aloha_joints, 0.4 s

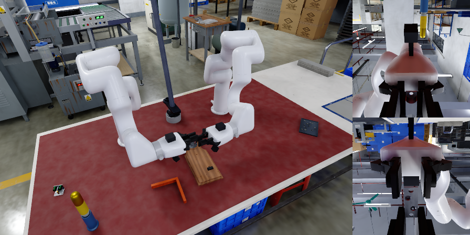R joints -20 11 19 140 87 88 -149, 442 -91 226, 0 100 0, -100 0 2, 12. L joints 17 20 2 134 108 82 25, 441 -41 188, 0 -100 2, 100 0 -1, 25. Camera 1057 -404 858, -74 30 -60, 41 91 -6
[0.297, 0.351, 0.043, 2.333, 1.877, 1.434, 0.440, 0.28, -0.345, 0.184, 0.331, 2.436, 1.523, 1.529, -2.593, 0.13]

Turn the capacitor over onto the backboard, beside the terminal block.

[0.308, 0.356, 0.054, 2.324, 1.895, 1.419, 0.439, 0.00, -0.345, 0.184, 0.331, 2.436, 1.523, 1.530, -2.593, 0.01]
